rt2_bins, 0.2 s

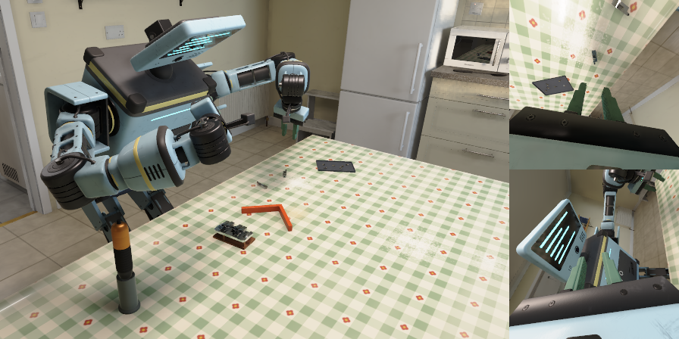R 450 -119 1144, -64 76 6, 33 35 -88, 30. L 406 343 941, -20 33 -92, -98 -16 15, 30. Base. Camera 1109 -866 1429, -52 74 -41, 81 59 3

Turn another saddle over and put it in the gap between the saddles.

0 128 128 128 128 128 128 186 125 128 110 138 121 153 186 128 128 128
